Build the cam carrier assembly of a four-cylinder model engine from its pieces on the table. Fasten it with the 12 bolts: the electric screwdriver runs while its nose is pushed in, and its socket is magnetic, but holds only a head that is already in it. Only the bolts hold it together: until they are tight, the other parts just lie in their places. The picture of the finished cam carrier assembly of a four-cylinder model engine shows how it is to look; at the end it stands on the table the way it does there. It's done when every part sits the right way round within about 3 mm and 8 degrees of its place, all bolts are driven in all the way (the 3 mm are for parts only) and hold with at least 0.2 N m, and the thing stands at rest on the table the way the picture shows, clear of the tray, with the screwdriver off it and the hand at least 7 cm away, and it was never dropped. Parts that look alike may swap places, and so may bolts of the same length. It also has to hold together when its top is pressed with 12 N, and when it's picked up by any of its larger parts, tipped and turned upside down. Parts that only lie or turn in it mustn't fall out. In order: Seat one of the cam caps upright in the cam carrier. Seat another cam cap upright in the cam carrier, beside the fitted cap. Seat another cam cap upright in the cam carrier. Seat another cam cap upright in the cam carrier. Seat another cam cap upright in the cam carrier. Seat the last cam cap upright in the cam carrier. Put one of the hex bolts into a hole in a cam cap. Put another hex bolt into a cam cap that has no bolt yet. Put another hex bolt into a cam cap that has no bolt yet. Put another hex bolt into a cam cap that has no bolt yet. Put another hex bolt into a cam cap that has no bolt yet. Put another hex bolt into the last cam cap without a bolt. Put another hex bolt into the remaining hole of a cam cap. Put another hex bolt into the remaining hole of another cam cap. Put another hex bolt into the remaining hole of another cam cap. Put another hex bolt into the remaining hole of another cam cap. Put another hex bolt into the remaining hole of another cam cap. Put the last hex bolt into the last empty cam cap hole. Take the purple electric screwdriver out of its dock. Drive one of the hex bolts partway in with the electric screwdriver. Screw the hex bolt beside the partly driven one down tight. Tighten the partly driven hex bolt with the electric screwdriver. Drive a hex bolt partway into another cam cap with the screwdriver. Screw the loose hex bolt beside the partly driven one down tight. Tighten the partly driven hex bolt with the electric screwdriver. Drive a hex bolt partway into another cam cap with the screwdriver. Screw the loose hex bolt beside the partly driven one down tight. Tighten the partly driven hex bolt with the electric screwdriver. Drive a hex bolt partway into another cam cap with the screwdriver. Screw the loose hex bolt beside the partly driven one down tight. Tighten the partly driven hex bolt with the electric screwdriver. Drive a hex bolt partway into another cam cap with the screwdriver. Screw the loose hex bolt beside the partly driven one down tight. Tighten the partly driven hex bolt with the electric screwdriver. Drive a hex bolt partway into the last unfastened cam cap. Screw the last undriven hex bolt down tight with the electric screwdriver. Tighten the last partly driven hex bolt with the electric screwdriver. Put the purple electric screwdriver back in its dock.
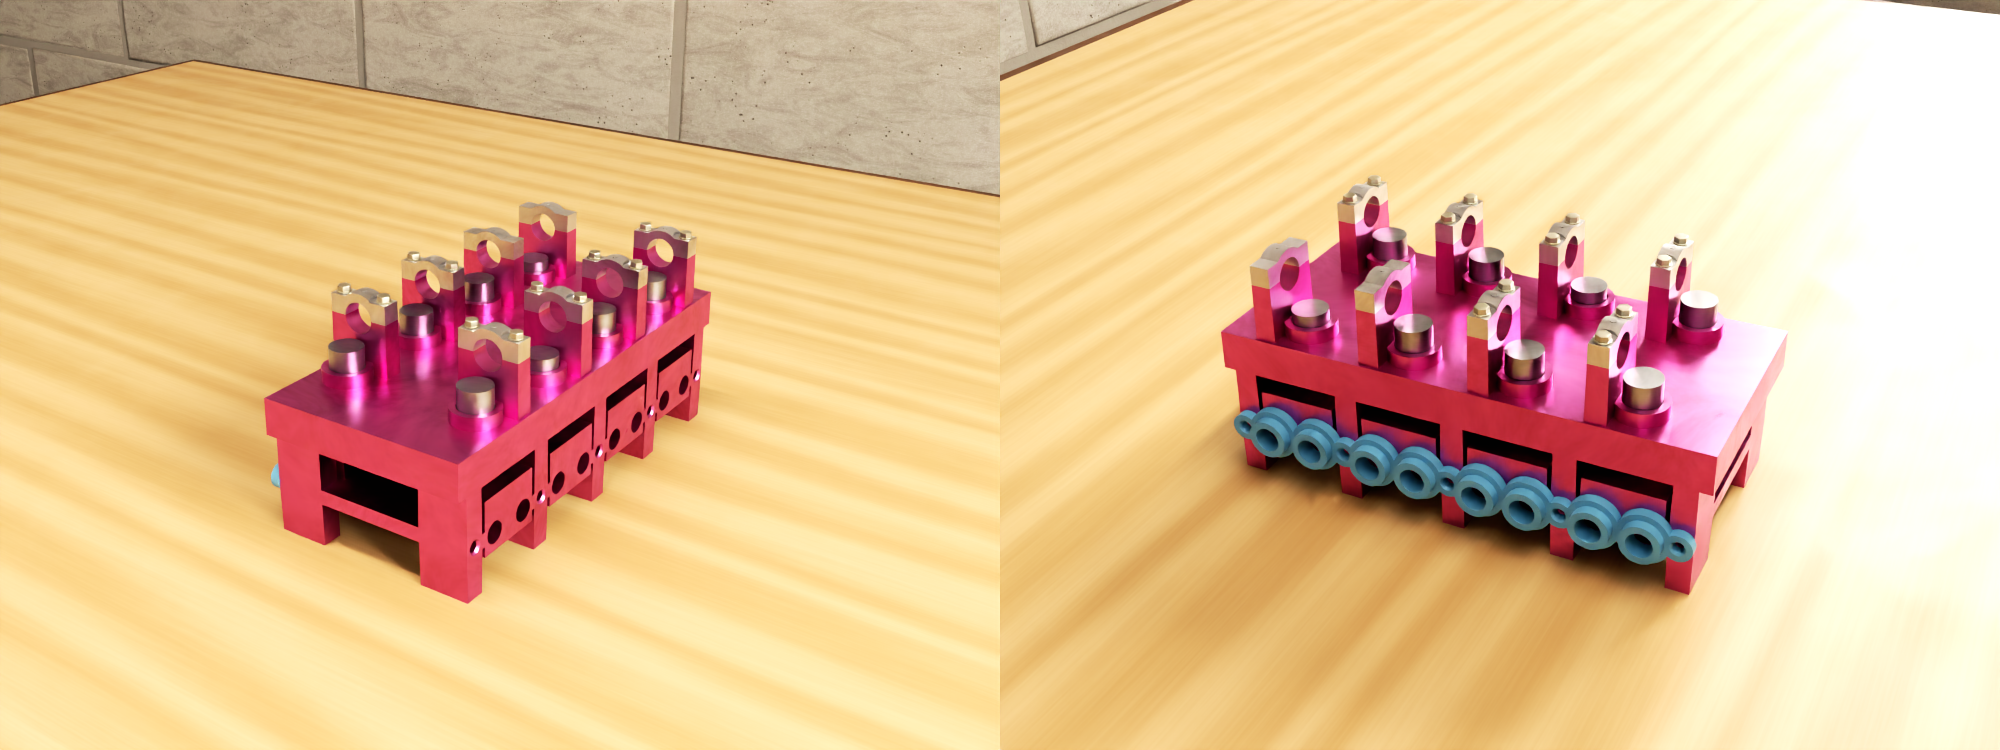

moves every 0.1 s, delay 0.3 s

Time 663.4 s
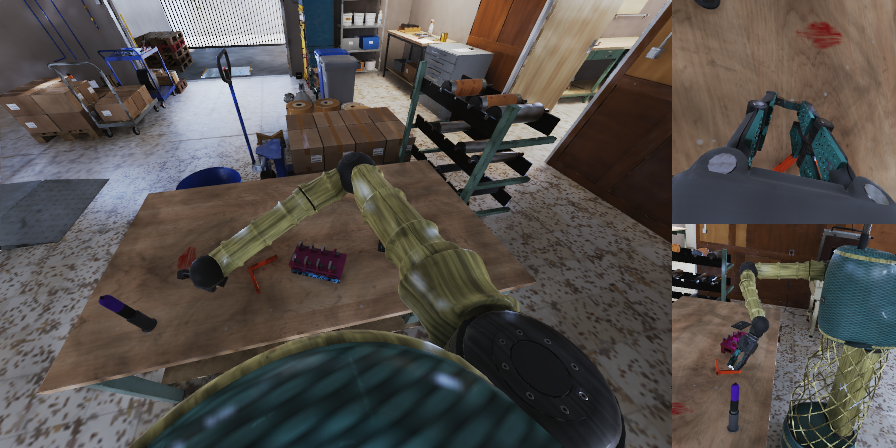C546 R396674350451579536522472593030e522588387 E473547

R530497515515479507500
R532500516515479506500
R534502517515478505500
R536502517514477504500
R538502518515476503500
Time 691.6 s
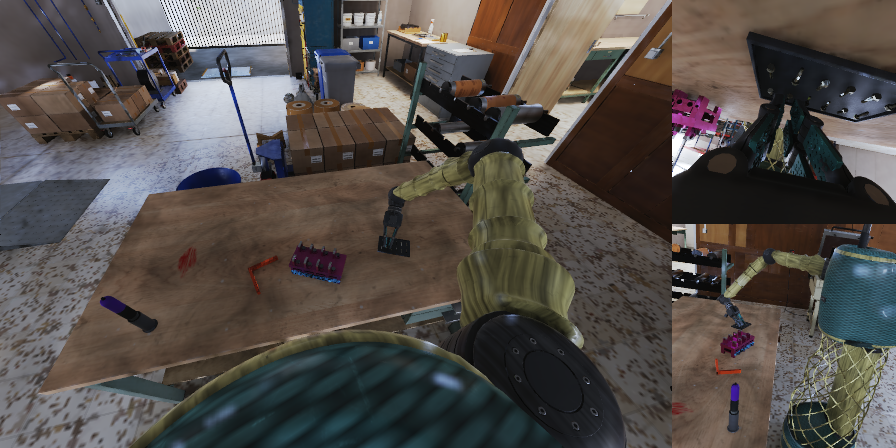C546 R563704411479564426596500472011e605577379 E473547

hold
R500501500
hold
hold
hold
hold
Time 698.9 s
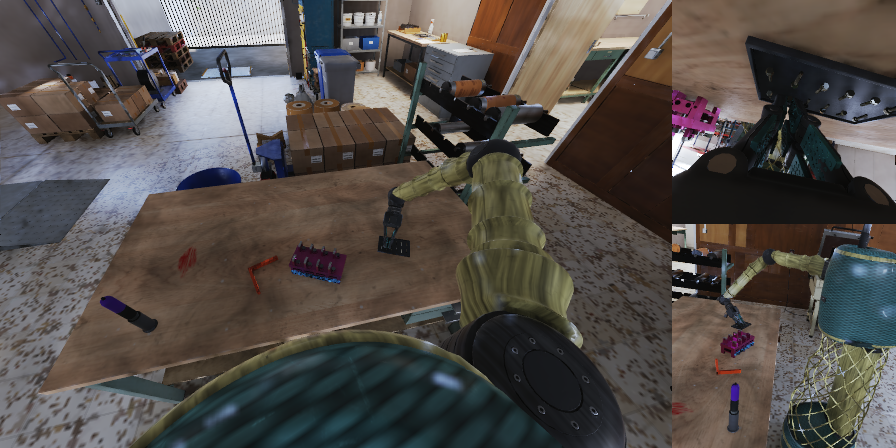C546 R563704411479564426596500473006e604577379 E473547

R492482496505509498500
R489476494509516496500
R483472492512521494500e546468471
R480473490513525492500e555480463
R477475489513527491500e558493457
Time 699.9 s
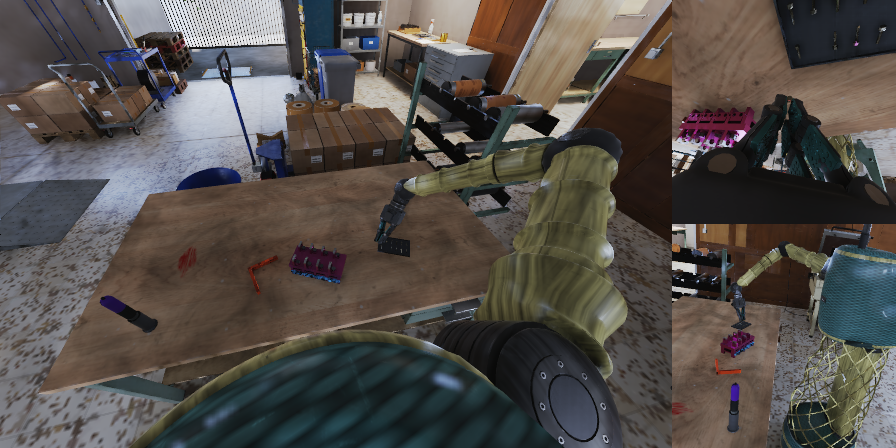C546 R549686405464587466566499425006e637560356 E473547

R476480493505524487500
R476482494504524486500
R476483495503523485500e442447520
R476485496502523485500
R476488497500524485500
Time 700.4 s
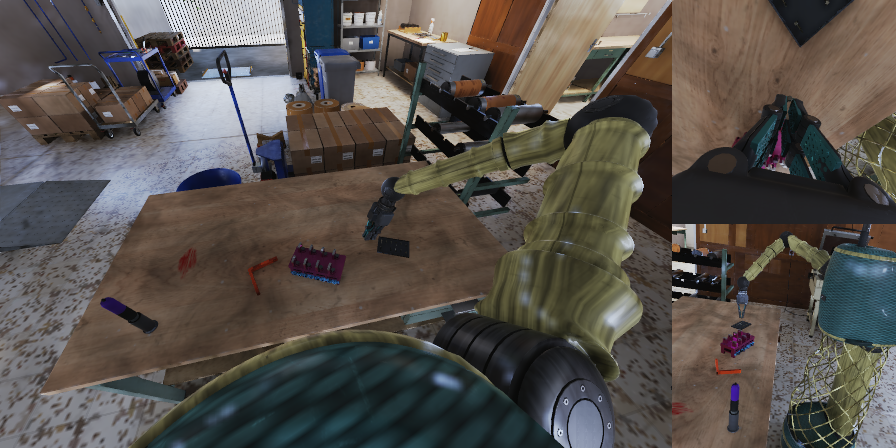C547 R536676402476597493528499404006e623537361 E473547

R475491500499524486500
R473497500497525485500e427480520
R467500500495529482500
R462505499492532480500e418505522
R460511499490533481500
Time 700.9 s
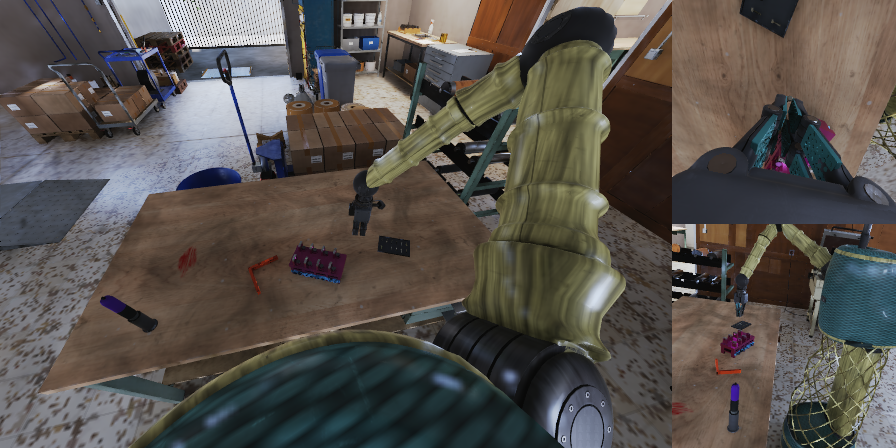C546 R524668401502600499484499401006e587516371 E473547

R463514499489533483500e441531520
R468515498488530486500
R474515497488526489500
R481515498490519493500
R487512500494513496500
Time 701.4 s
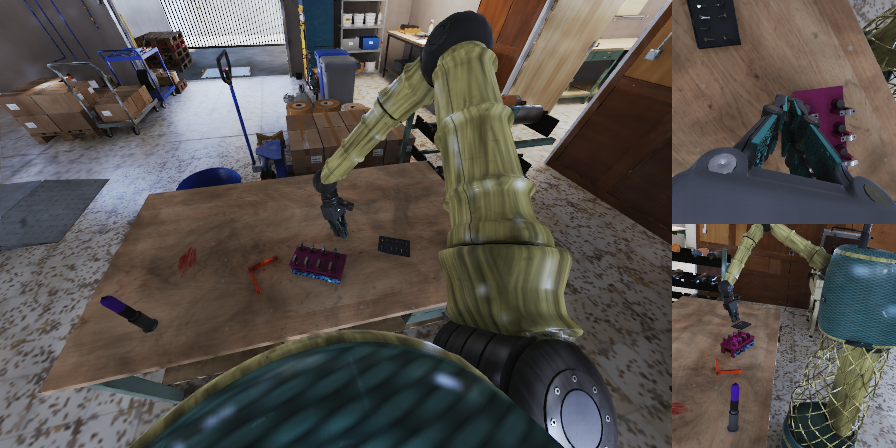C546 R505673400528592473431499428006e552526382 E473547

R495508500497506498500
R499505499499502500500
hold
hold
hold
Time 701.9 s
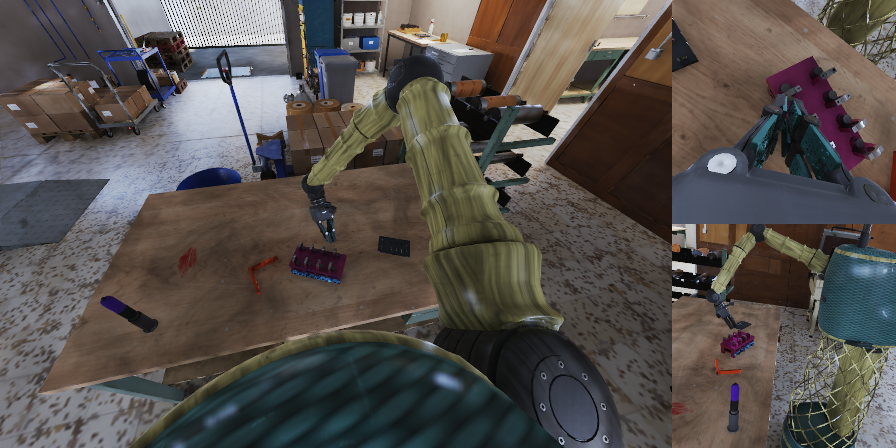C546 R497680400527584453414499448006e544537385 E473547

hold
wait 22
R501501498
R502502497
R502502496
R502502496
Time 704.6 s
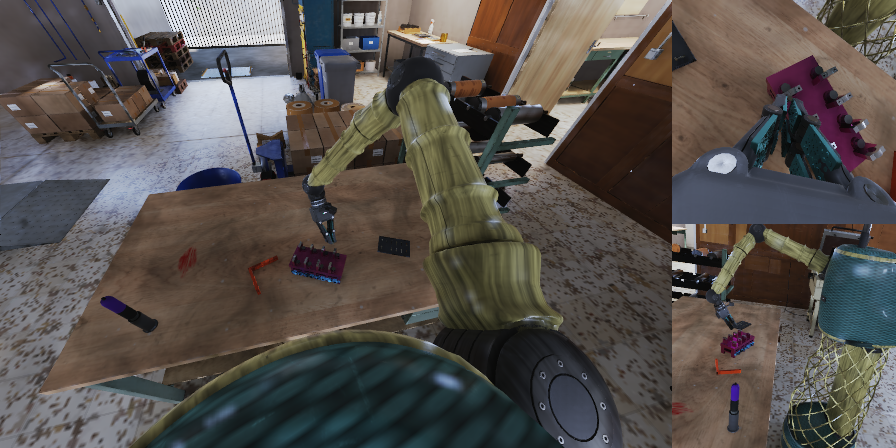C546 R497680399527584454414499448006e545537386 E473547

R503503496
R503504496
R502503497e503503501
R501502498
R501502499
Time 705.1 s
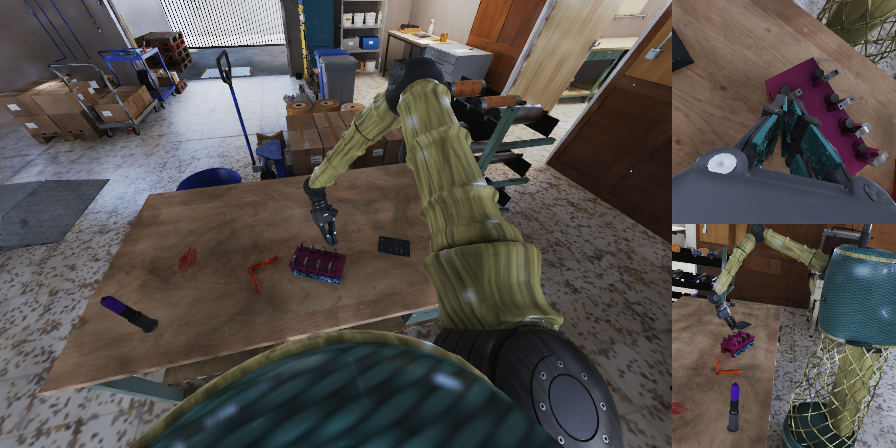C546 R499682398527584454414499448006e545537386 E473547

hold
R500501500
hold
hold
R500500500
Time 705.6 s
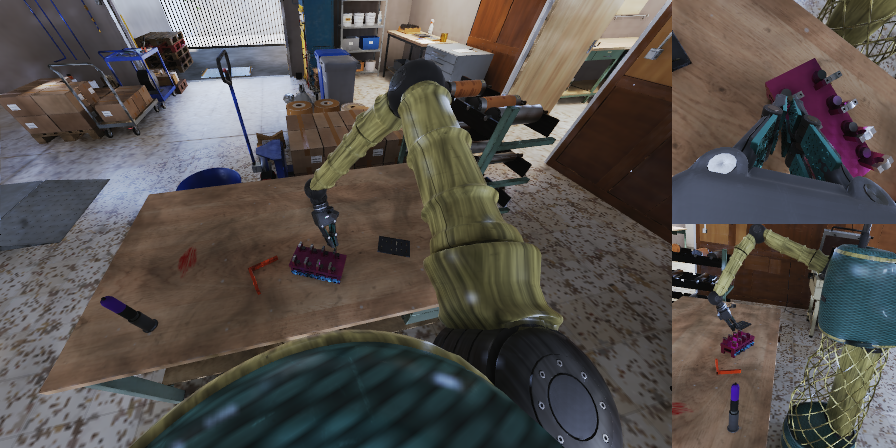C546 R499683397527584454414499448006e546538386 E473547

hold
R500501499
hold
R500501499
R500500500
hold
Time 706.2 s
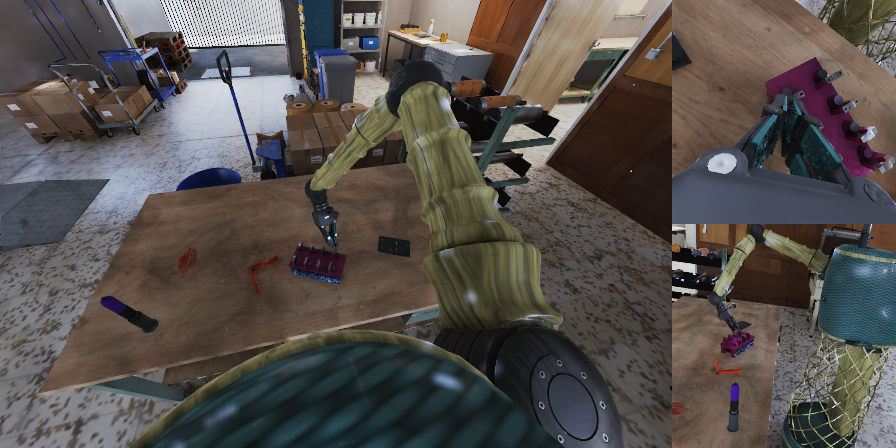C546 R499683397527584454414499448006e546539386 E473547

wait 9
R499500499
R499500499501500499500
hold
R499500500
R499500499
hold
R500500499
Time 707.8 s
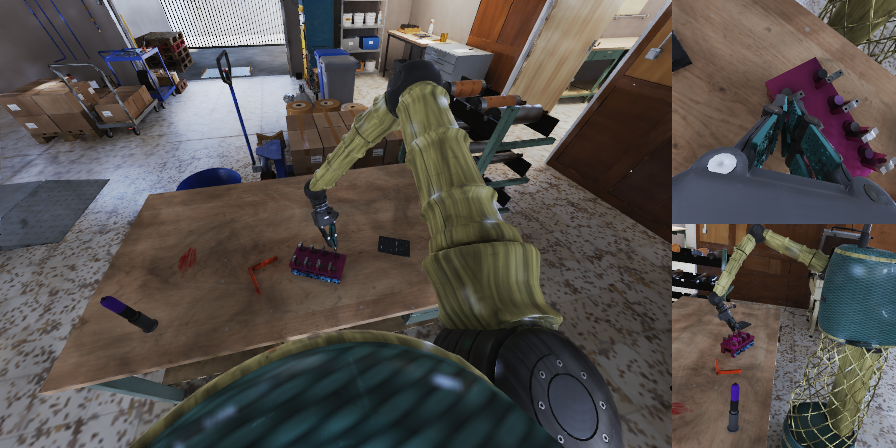C546 R499683397528584454414500448006e545538386 E473547

hold
R500499501
hold
R499500500
hold
R499500499
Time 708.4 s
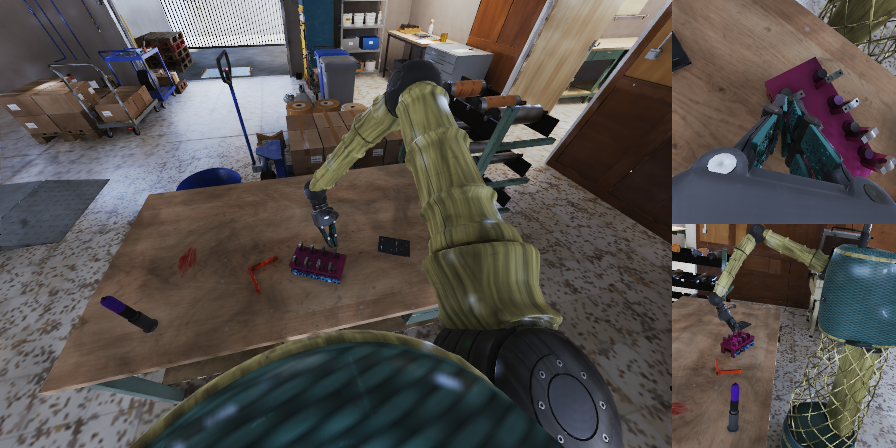C546 R499683397528584454414500448006e545538386 E473547

R500500499
hold
hold
R500500500
hold
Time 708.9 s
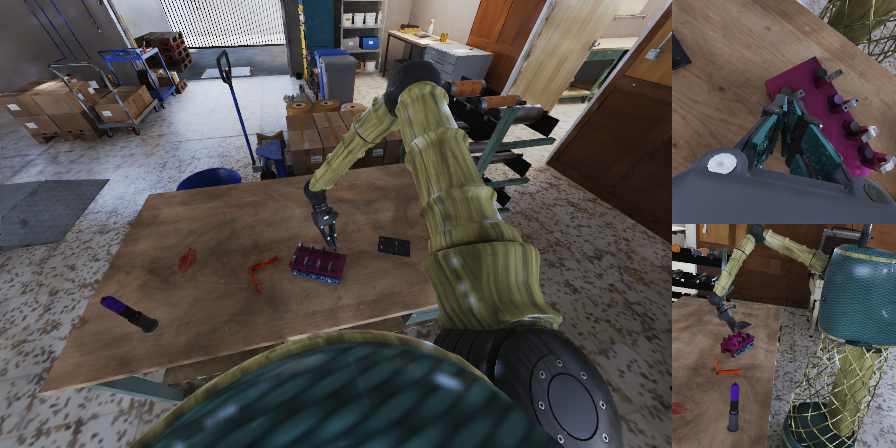C546 R499683397528584454414500448006e545538386 E473547

R500500500
hold
R500501500
hold
R500501500
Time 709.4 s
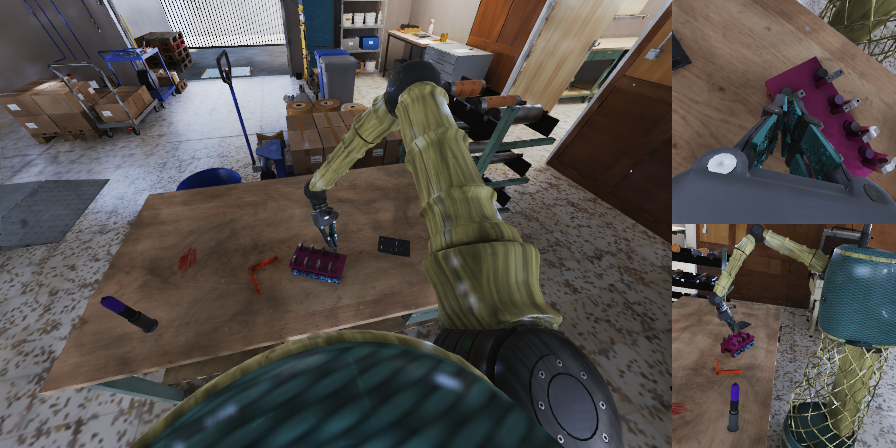C546 R499684397528584454414500448006e545539386 E473547

R500501500
R500502500
hold
R499501500
R499501500
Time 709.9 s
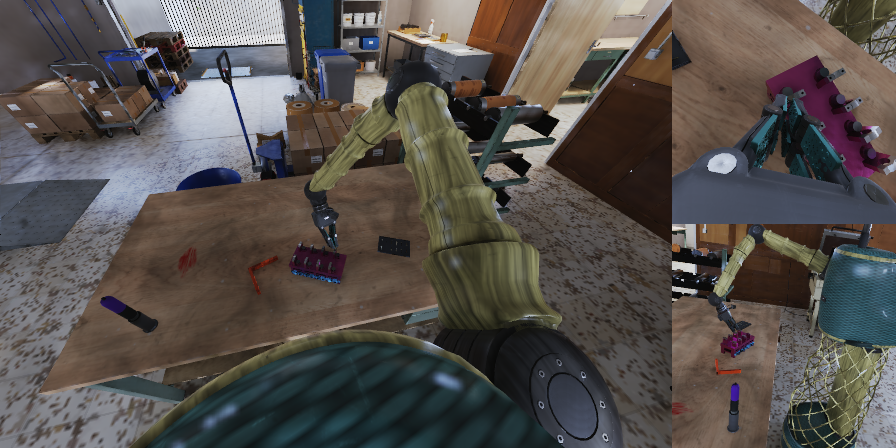C546 R499684397528584454414500448006e545539386 E473547

hold
R500501500
hold
hold
hold
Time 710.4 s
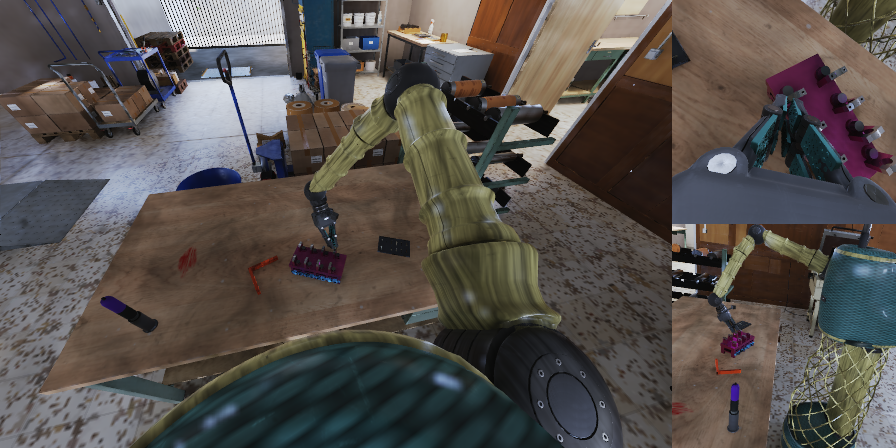C546 R499685398528584454414500448006e544540386 E473547

R500500499
hold
hold
R500501500
hold
hold
R500500500
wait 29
R499500499
R499501498
hold
R500501499
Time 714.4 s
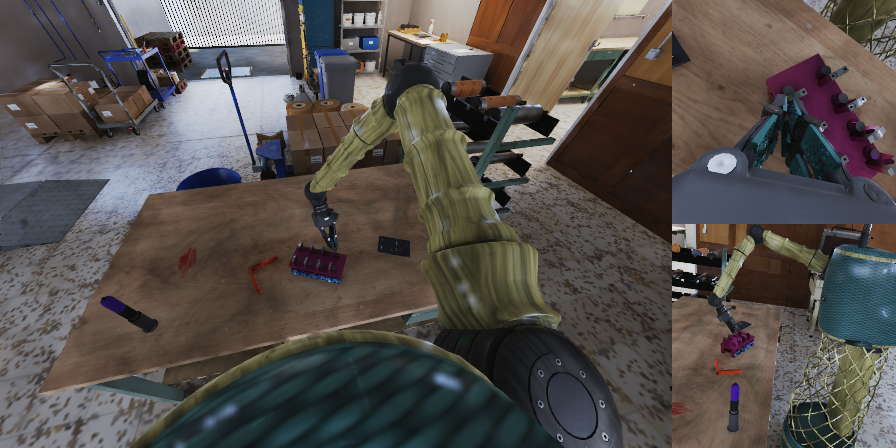C546 R499685398528584454414500448006e544540386 E473547

R501501499
hold
hold
R500501498499500500500
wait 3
R500501499
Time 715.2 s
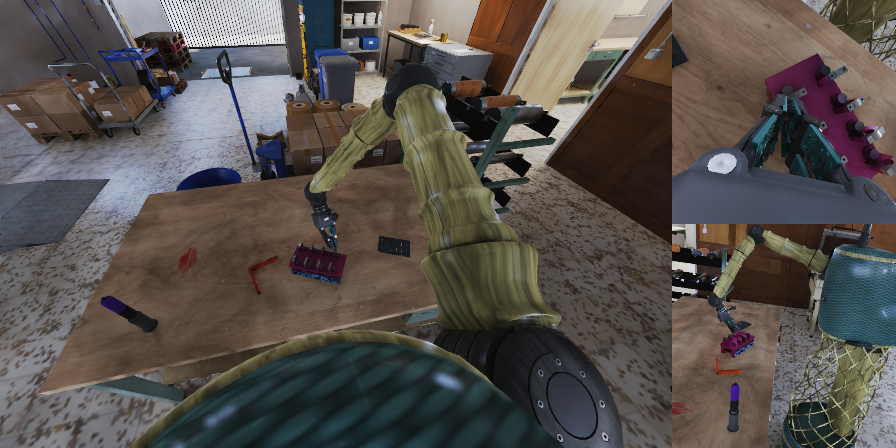C546 R499686397528584453414500448006e544540386 E473547

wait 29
R500501499501500500506
hold
hold
hold
hold
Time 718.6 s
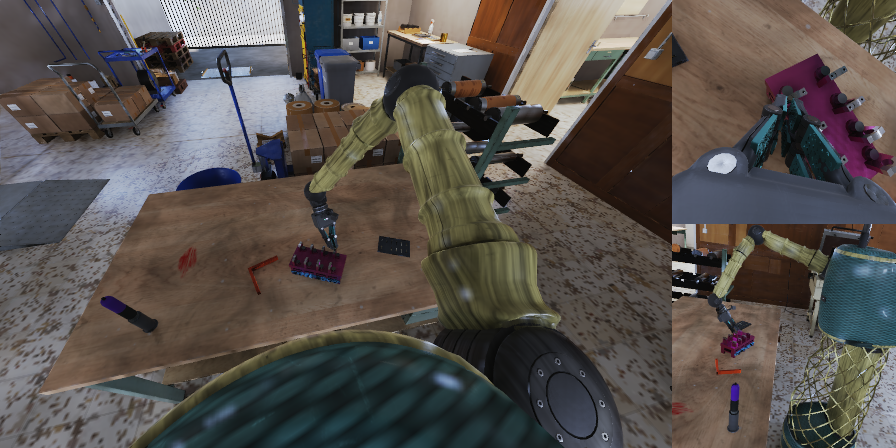C546 R499686397528584454414500448013e544540386 E473547

hold
hold
hold
hold
hold
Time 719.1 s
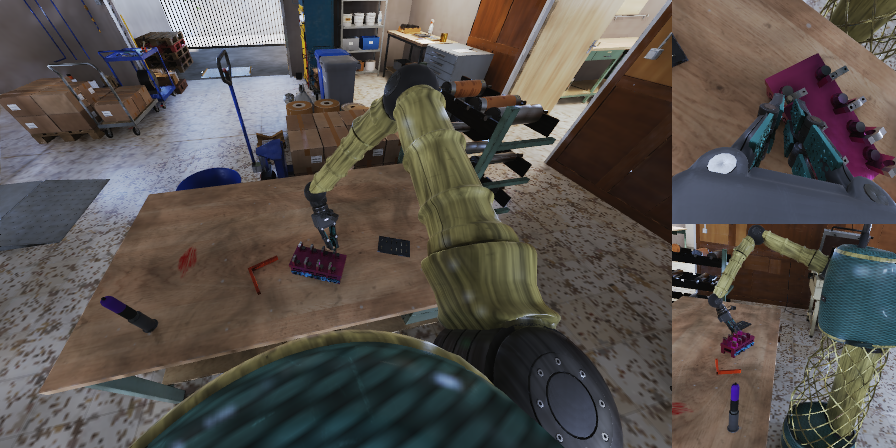C546 R499686397528584454414500448012e544540386 E473547

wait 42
R500497499
R500493499
R500488500500500501500
R502485501501501502500
R508485503502503506500
R517489505504505511503
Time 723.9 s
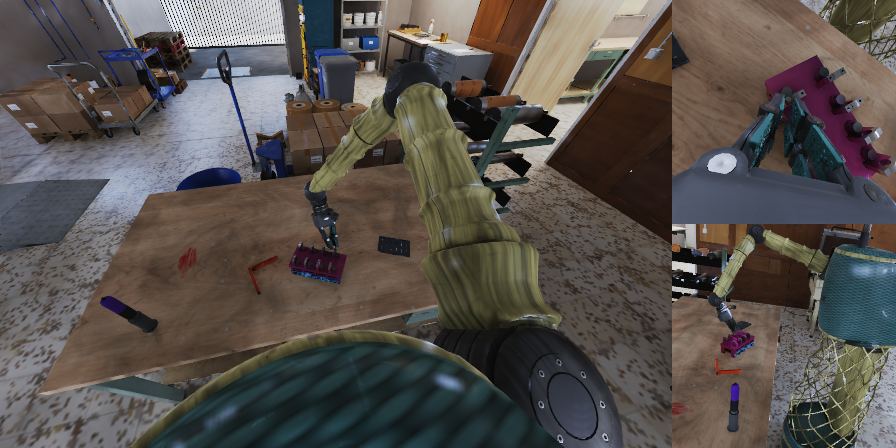C546 R499683397527584454414499448012e545538386 E473547

R527495507507508517503e560483491
R536501509511511522495e564478486
R544508511516514526500e569479481
R550512512521517527500e579487476
R554514511525519523500
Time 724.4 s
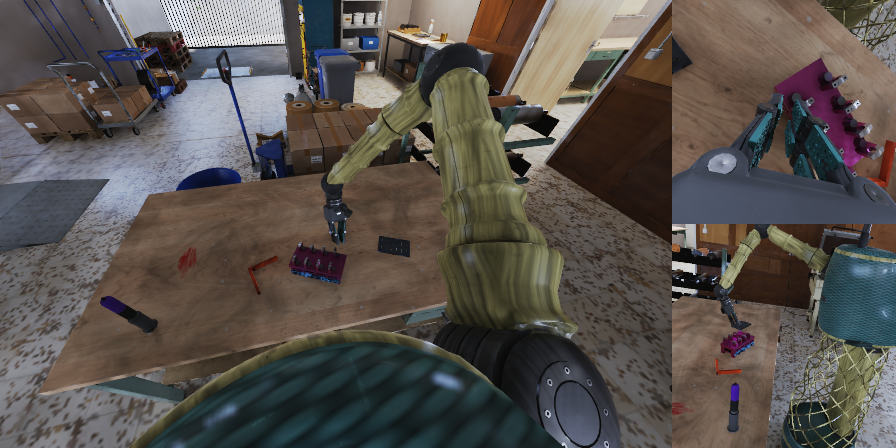C546 R510680400501593462411483458012e568529382 E473547

R553515509527519518500
R547514506527518511500
R542512504526518505500e511496493
R537511503525519500500e493498503
R537512502525519494500e489509509
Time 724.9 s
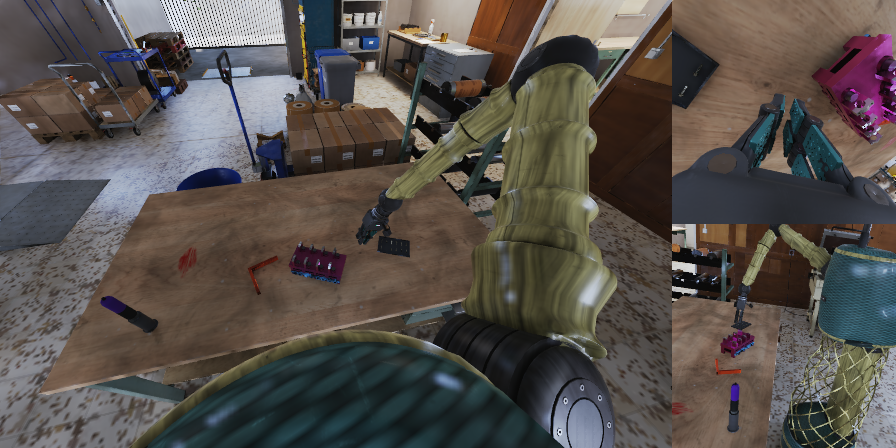C546 R536687406461591511410464474011e604527369 E473547

R538513503525520490500e493521512
R540515503524521486500e483531519
R541518504522521483500
R533518504518518484500
R521515503512513488500
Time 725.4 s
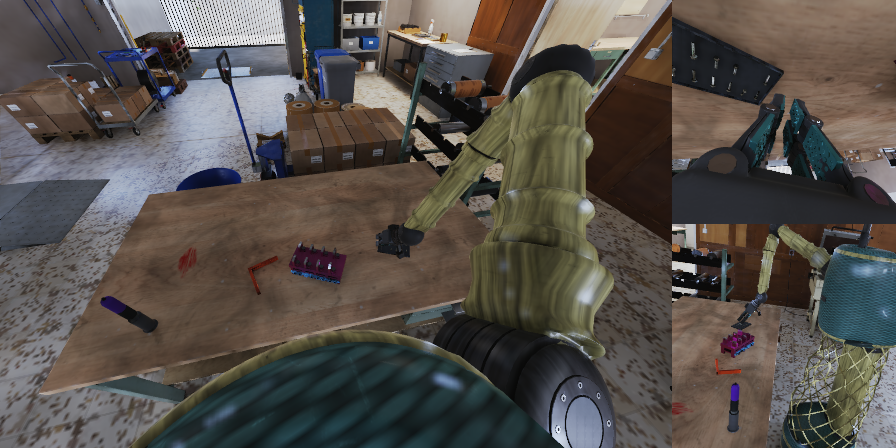C546 R558694408482577561402482495011e602534374 E473547

R511509500507508492500
R504505499504504496500
hold
hold
hold
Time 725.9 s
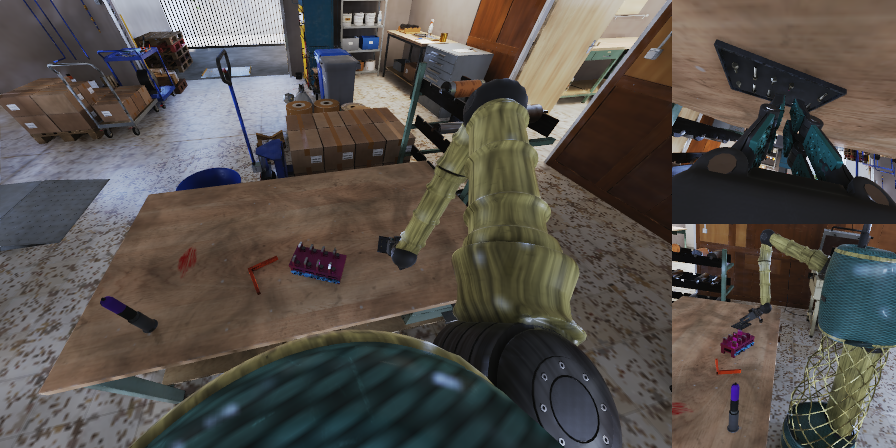C546 R569700409510564576401500514011e589547382 E473547

hold
hold
hold
hold
hold
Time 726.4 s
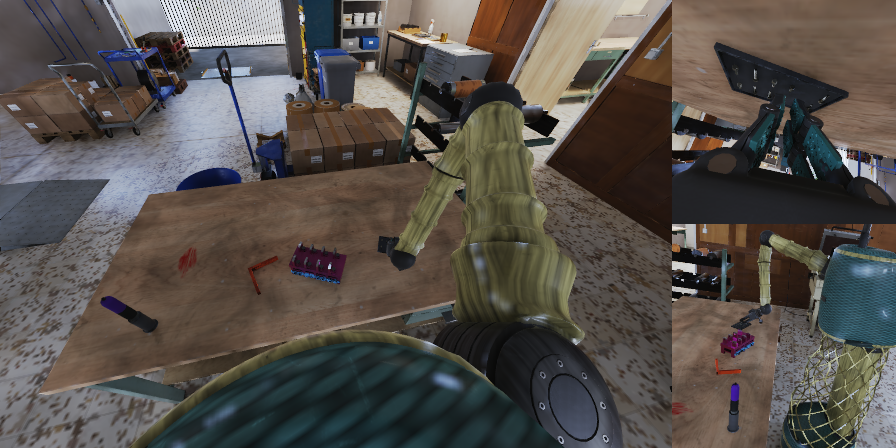C546 R568701409510564576401500514011e589547382 E473547

hold
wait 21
R499501500
R500503500
R500505501
R500506501
